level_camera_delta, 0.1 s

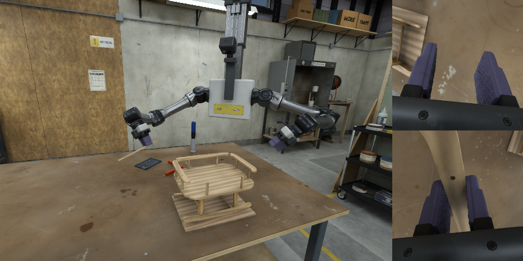R -256 330 951, 48 86 -18, 64 -48 -60, 21. L 413 302 893, -64 73 23, 75 53 39, 45. Base. Camera 519, 1 25 97, 100 -3 0

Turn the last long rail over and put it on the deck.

R539471493509522481495 L456476508487519521500 B500500500
